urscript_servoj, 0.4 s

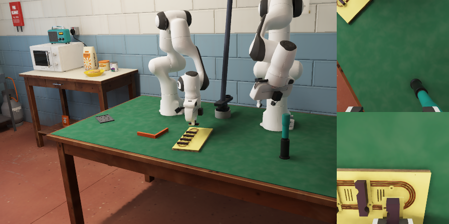R joints 57 14 -5 151 3 15 -54, 325 -28 67, 0 0 -100, -97 -24 0, 12. L joints -12 -12 -4 141 18 62 32, 469 433 265, -9 -32 -94, -85 51 -10, 66. Camera 1935 900 729, -79 -54 -30, -54 84 -7
servoj([0.9890, 0.2376, -0.0791, 2.6344, 0.0530, 0.2673, -0.9491]) # right
rq_move(216) # right
servoj([-0.2093, -0.2047, -0.0759, 2.4652, 0.3122, 1.0823, 0.5533]) # left
rq_move(44) # left

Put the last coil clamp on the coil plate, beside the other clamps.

servoj([0.9685, 0.3305, -0.0533, 2.6272, 0.0694, 0.1878, -0.9631]) # right
rq_move(254) # right
servoj([-0.2584, -0.3271, -0.0514, 2.5622, 0.0618, 0.9541, 0.5236]) # left
rq_move(53) # left
